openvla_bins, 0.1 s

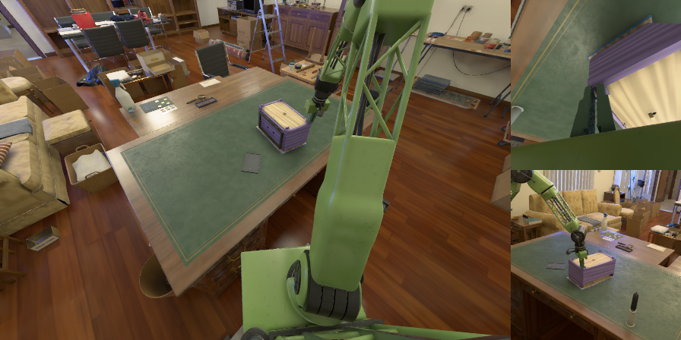R 311 -273 971, -4 52 85, -98 17 -14, 6. Base. Head -5 50. Camera 737, 0 -64 -77

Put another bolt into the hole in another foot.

128 128 128 128 128 128 0 128 128 128 128 128
